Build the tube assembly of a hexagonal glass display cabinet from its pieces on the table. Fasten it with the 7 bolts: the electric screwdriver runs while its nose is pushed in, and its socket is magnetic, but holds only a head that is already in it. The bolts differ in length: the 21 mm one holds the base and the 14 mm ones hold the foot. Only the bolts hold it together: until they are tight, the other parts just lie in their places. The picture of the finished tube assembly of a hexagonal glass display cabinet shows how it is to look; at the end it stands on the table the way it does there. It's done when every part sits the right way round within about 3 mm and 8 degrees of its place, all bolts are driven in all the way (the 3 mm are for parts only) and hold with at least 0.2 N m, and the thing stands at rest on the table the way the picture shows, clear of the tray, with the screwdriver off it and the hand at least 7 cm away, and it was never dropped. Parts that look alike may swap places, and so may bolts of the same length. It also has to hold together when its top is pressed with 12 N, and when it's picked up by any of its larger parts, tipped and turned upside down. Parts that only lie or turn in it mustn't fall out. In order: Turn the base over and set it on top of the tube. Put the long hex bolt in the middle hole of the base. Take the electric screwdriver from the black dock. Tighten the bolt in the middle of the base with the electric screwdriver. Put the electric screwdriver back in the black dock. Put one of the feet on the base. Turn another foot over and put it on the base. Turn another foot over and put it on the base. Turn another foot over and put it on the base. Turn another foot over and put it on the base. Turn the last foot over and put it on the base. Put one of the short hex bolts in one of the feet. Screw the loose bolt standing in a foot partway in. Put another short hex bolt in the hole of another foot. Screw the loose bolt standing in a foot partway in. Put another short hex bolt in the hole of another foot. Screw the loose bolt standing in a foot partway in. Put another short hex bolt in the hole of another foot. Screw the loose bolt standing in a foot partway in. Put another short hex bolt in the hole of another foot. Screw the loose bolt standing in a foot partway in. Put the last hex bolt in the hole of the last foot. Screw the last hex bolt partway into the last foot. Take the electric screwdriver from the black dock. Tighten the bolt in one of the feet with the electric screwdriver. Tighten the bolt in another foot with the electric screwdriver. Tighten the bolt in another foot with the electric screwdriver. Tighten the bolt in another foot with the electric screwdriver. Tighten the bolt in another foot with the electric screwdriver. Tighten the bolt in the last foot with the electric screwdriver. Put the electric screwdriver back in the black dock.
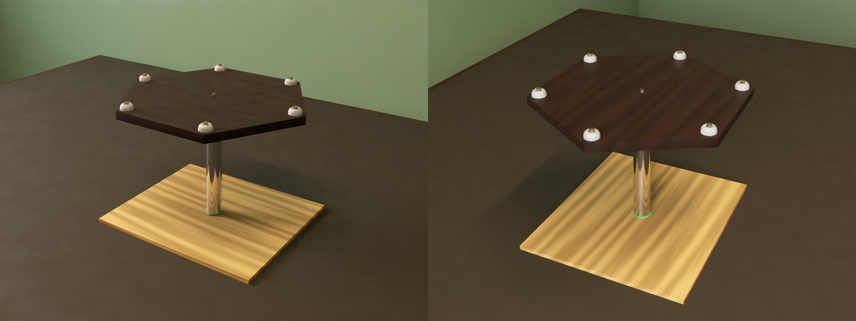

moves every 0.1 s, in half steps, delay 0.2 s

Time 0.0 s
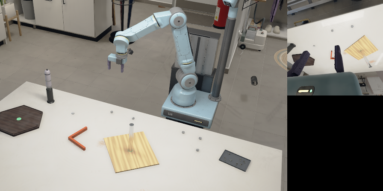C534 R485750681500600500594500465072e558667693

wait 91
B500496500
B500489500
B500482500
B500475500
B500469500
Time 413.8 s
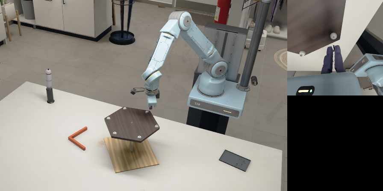C534 R526760609504600508489492599006e559658659

hold
hold
R500500500
hold
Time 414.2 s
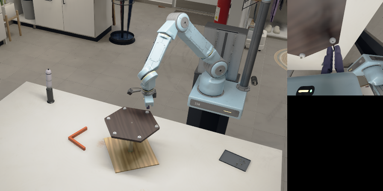C534 R524761610506599509487492599006e557660659

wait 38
R498502499500498500500
R498504499
R498506499
R498508499498500499500
R498510499
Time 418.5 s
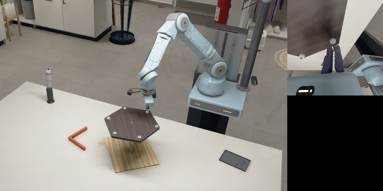C534 R524761610506599509486492599006e556661659

R498510499
R498508499
R498506499
R500506500
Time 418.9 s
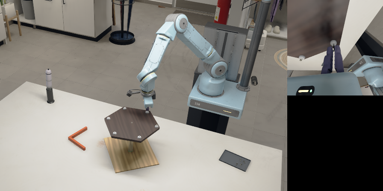C534 R523763609506599508486493599006e555662659

R500506500
R500506500
R500506500
R500500500
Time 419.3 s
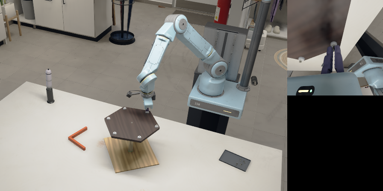C534 R523764609506599508486493599006e555662659

hold
hold
hold
hold
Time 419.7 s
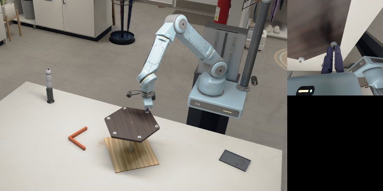C534 R523764609506599508486493599006e554662659

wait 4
R500502500
R502502501
R502502501499500497500
R502502501502500488500
R500502500504500475500
R498502499505500469500
R496502498506500467500
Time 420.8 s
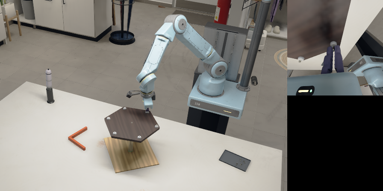C534 R524765610510599509486493599006e553663659

R496504498507500465500
R496504498506500467500
R497504501502500479500
R497506501
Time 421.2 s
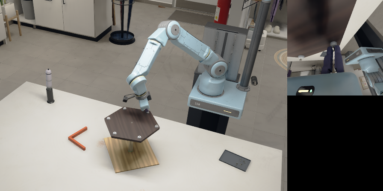C534 R523765609534593513484492598006e545673658

R500506500
R500506500
R500504500
hold
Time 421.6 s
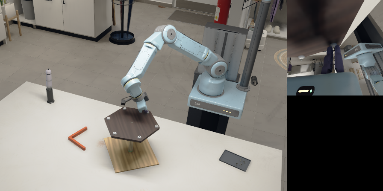C534 R522766609543589514483493598006e542677658

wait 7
R500502500502500501507
hold
R500502500500500500514
R500502500500500500512
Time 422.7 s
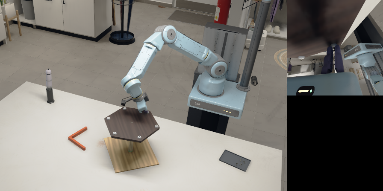C534 R523766609543589514483493598006e542677657

R499500502
hold
R499498502498500504500
R501498503493498517500
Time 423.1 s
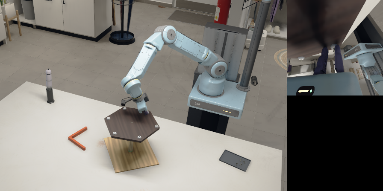C534 R523767609543589514483492598018e542678657

R502496505488498530500
R503496506487500536500
R502498505486500538500
R501500503486498538500
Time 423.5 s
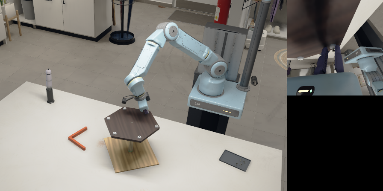C534 R523766610531594511483495598018e545672660

R502500501487496536500
R503500499492486523500
R498500499495472509500
R494500499499456502500
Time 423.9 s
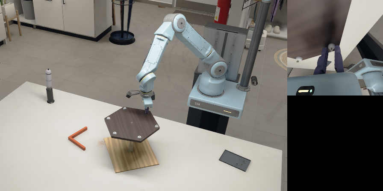C534 R523766611504600502483499599018e554662662

R496500500500446500500
R496500498500452500500
R496500498500464500500
R498500499500480500500
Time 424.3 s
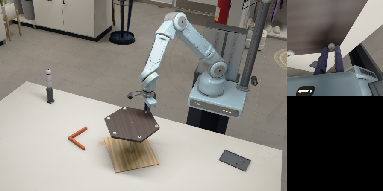C534 R522766611500600500454500589018e554661664

hold
R500500500
hold
hold
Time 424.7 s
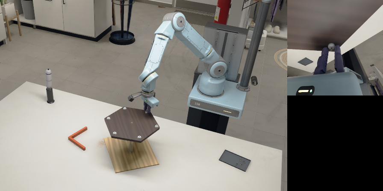C534 R522766610500600500440500580018e553662665

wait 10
R501500498
R502500496
R503500495
R506500494
hold
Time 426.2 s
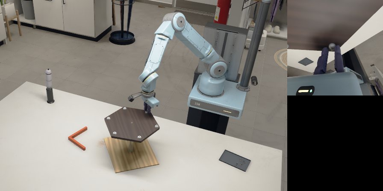C534 R522766610500600500440500580018e553662664

hold
R500500500500500500482
hold
hold
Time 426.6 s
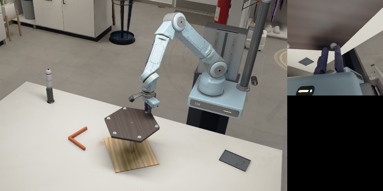C534 R523766609500600500440500580018e553662664

hold
hold
hold
hold
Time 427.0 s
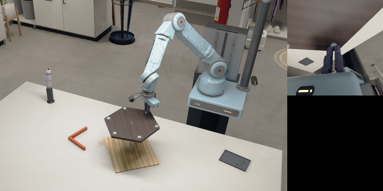C534 R523766609500600500440500580006e553662664

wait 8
R502500501
R504500505
R506500506
R506500506
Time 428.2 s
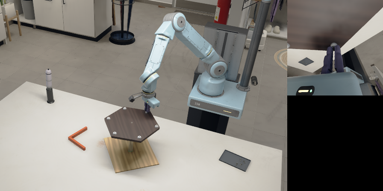C534 R523766609500600500440500580006e553662664

R504502505
hold
R500504500
R498504499
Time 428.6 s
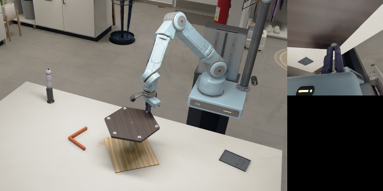C534 R524766610500600500440500580006e554661664

R499504497
R501506498
R503506499
R502506501
R499506502
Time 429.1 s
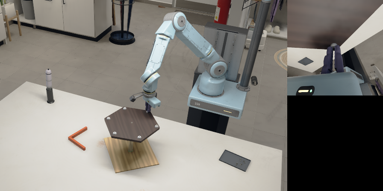C534 R524766610500600500440500580006e553662664

R497504501
hold
R498504499
hold
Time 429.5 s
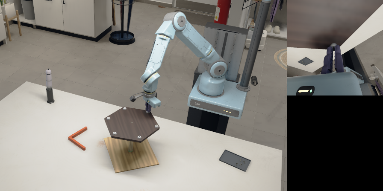C534 R524767610500600500440500580006e553662664

hold
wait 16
R498504499500504500500
R500504500500522500500
R500504500500546500500
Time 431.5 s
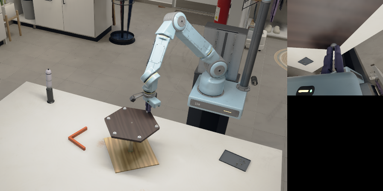C534 R524767610500600500440500580006e553662664

R502506501500574500500
R502506501500596500500
R502506501500608500500
R503506499500608500500
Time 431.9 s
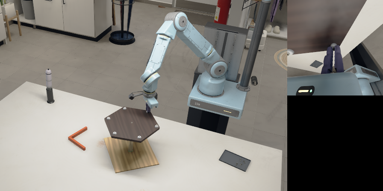C534 R525767611500600500469500595006e555661662

R503504499502606501500
R503504499502606501500
R503504499500610500500
R502504496500610500500
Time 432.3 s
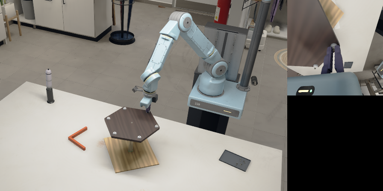C534 R525767611500600500546500589006e560658657

R502504496502606501500
R502504496502608501500
R500504496500608500500
R499504497500608500500
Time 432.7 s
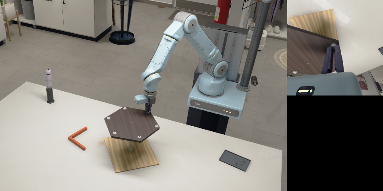C534 R526767611500600500596500528006e566657650

R499504497500606500500
R497504496500606500500
R497504496501608498500
R497504496501608498500
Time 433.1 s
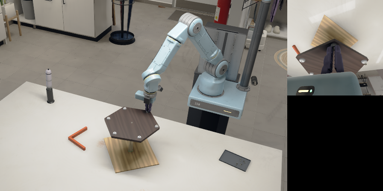C534 R526767610500600500587500450006e571656643

R496504498500608500500
R496504498502608501500
R496504498502610501500
R496504500500608500500
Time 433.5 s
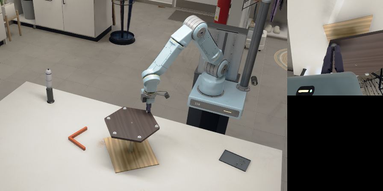C534 R526767609500600499525499403006e576657636

R496504500500608500500
R496504500500608500500
R497504501500608500500
R497504501499606502500
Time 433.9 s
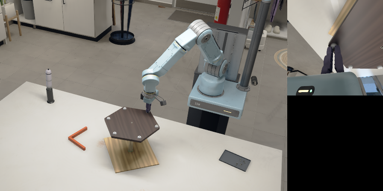C534 R525767609501600500447500415006e581660628

R497504501500608500500
R497504501500608500500
R499504502500606500500
R499504502499606502500
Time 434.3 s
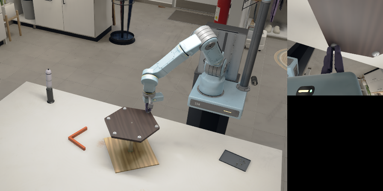C534 R524767610501600500402501480006e587664620

R499504502499606502500
R501504503502608501500
R502504501502608501500
R502504501501608503500
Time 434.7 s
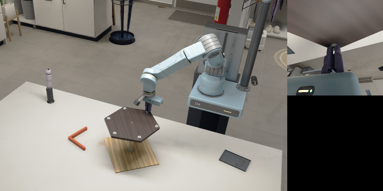C534 R524767610501600499417501556006e592670611

R502504501499608502500
R503504499500602500500
R501504498500584500500
R501504498499560502500
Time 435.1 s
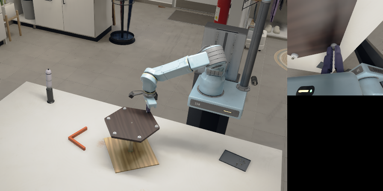C534 R525767611500600499484501599006e597680602

R501504498499534502500
hold
R499504497
hold
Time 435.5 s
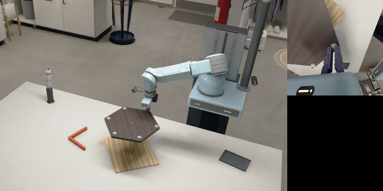C534 R525767611500600499531501595006e600686598

R499504497500500500500
hold
hold
hold
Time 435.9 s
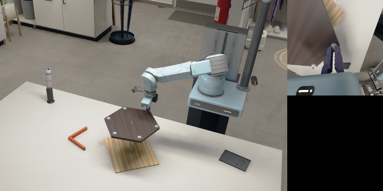C534 R525767611500600499532501595006e600686598

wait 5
R499500497
R501496498
hold
hold
R500496500
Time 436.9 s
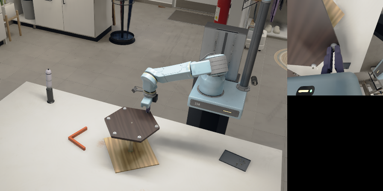C534 R525767611500600500532500595006e600686598

hold
hold
hold
hold
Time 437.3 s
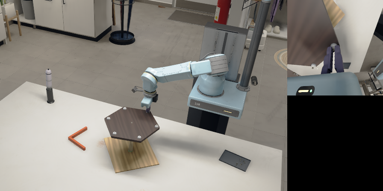C534 R525766611500600499531501595006e600686598

hold
hold
hold
hold
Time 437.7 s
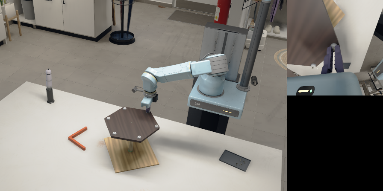C534 R525766611500600499531501595006e600686598

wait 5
R500500500
R499502502500500500514
R497502501500500500512
hold
hold
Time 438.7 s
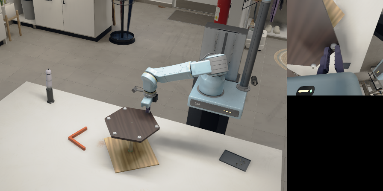C534 R525767611500600499531501595020e600686598

hold
R502500501
R504498505
R503498506
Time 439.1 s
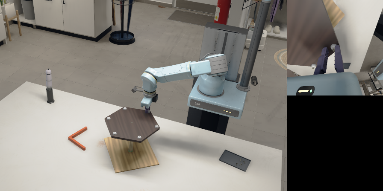C534 R525767611500600499531501595018e600686598

hold
hold
hold
hold
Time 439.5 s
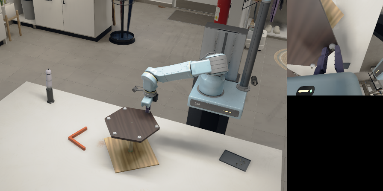C534 R525767612500600499531501595018e600686598

hold
hold
hold
hold
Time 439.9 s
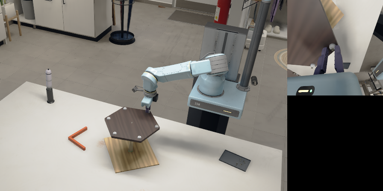C534 R525767612500600499531501595018e600686598

hold
hold
hold
hold
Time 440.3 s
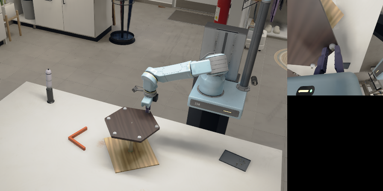C534 R525767612500600499531501595018e600686598

hold
hold
R500500500500494500500
R502502501500474500500
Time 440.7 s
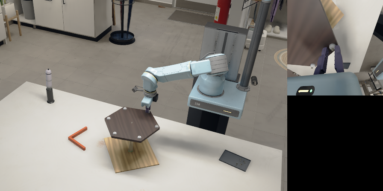C534 R525767612500600499531501595018e600686598

R501502503500448500500
R497500501500422500500
R493498501500402500500
R492500498500394500500
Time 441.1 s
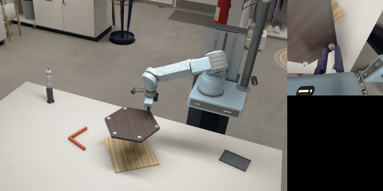C534 R526767612500600499504501600018e600683600

R493500496500396500500
R494500494500396500500
R494498494500394500500
R495498493500394500500
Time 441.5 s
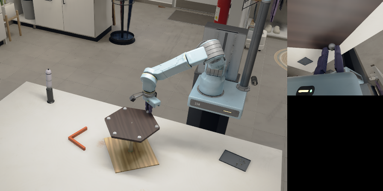C534 R524767611500600499432500573018e594674607

R498500492500396500500
R500500491500394500500
R499500493500396500500
R502500492500394500500
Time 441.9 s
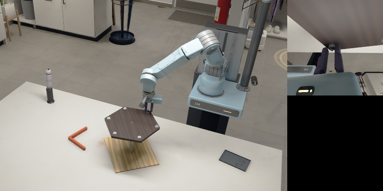C534 R523767610500600500400500503018e589667616

R504500493500394500500
R506500494500396500500
R506500494500396500500
R506500497502396501500
